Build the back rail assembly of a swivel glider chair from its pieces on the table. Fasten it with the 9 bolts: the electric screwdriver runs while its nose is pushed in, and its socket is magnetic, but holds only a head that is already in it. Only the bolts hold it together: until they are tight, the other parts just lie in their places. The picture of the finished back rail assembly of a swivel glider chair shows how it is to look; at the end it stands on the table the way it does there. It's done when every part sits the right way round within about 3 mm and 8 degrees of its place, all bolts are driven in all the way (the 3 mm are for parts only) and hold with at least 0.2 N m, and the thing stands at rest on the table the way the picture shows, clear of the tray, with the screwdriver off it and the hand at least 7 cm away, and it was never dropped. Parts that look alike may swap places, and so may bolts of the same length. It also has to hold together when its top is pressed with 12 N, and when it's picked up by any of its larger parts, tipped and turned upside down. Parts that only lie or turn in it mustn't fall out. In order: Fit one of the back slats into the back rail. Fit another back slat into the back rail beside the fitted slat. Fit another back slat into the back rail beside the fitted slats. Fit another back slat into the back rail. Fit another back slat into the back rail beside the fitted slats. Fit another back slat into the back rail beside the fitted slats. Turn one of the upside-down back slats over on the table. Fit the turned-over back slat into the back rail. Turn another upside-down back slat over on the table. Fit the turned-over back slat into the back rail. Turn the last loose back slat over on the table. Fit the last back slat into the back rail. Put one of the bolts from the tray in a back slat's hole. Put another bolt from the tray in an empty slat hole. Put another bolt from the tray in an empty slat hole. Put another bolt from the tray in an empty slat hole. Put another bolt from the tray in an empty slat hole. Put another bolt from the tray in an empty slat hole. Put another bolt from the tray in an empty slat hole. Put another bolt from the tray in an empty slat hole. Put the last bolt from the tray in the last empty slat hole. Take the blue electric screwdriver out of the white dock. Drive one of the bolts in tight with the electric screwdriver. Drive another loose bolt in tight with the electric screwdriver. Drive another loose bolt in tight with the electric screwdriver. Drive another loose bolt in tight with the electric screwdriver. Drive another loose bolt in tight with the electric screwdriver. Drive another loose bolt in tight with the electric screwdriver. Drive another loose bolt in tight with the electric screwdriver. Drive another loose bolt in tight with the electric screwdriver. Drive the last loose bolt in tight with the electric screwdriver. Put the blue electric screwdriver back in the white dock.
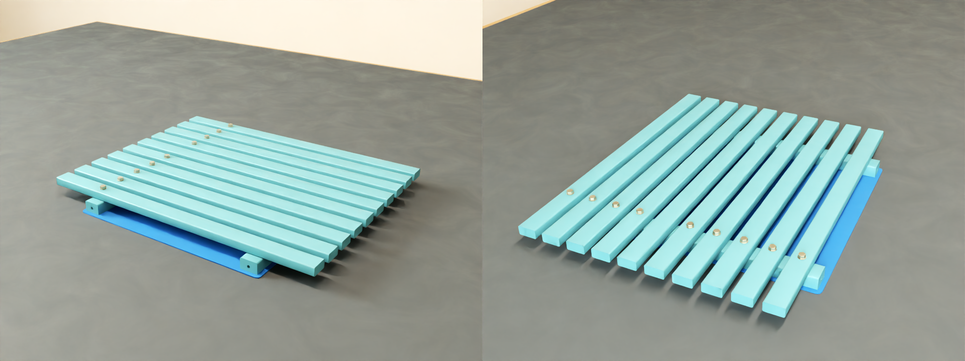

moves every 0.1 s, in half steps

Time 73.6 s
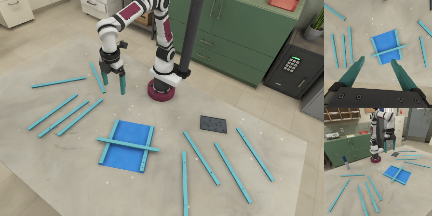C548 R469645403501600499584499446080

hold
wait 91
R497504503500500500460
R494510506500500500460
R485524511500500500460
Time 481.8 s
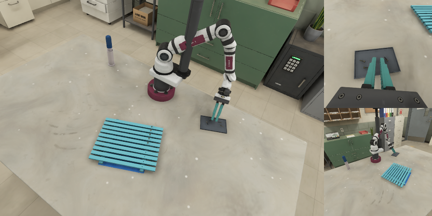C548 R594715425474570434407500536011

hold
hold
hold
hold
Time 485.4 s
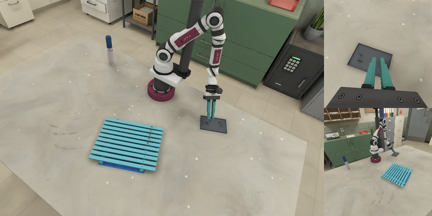C548 R587710424509579440401500484011

R486500502507470502500
R492510500504482501500
R496522501503492501500
R498528501
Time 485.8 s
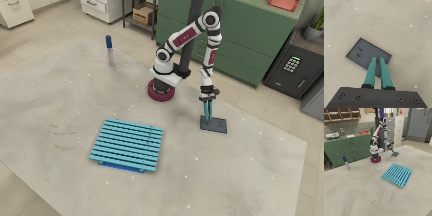C548 R585712424518582445405500469011

R498518501
hold
R500500500
hold
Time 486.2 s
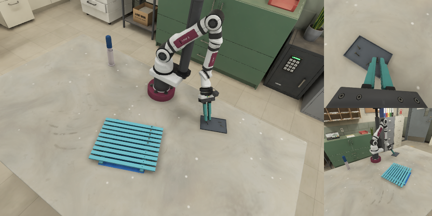C548 R585715424517582445405499469011

hold
hold
hold
hold
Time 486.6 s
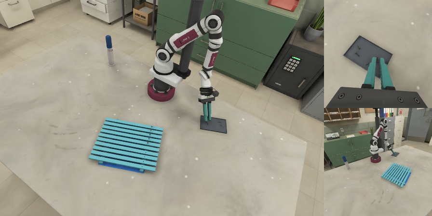C548 R585715424517582445405499469011

hold
hold
hold
hold
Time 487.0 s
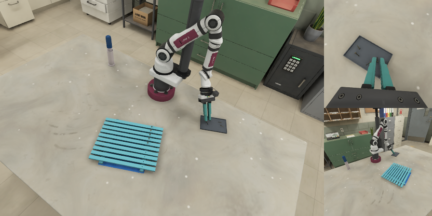C548 R585715424517582445405499469011

hold
hold
hold
hold
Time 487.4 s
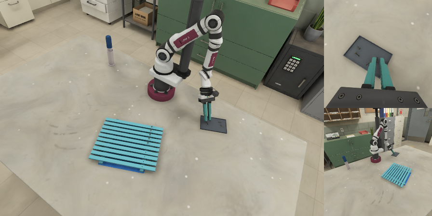C548 R585715424517582445405499469011

hold
hold
hold
hold
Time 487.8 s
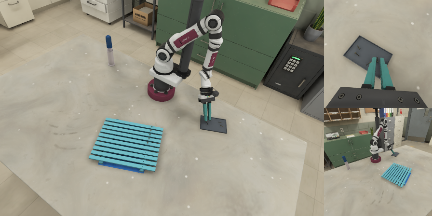C548 R585715424517582445405499469011

hold
hold
hold
R502504499
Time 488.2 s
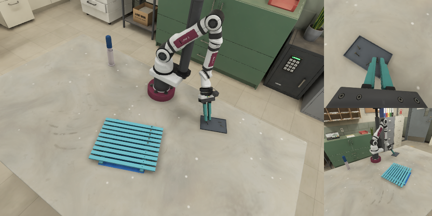C548 R585715424517582445405499469011

R502512499
R503516501500502500500
R502516499
R501512497
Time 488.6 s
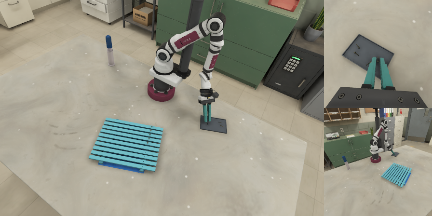C548 R585718424517582445405499470011

R500510500
R500508500
R500506500
R500504500
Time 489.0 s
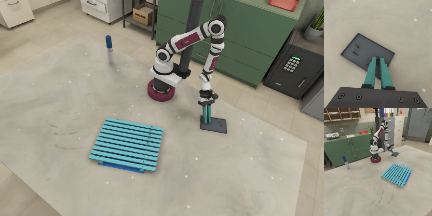C548 R585719424517582445405499470011

R500502500500500500489
hold
hold
hold
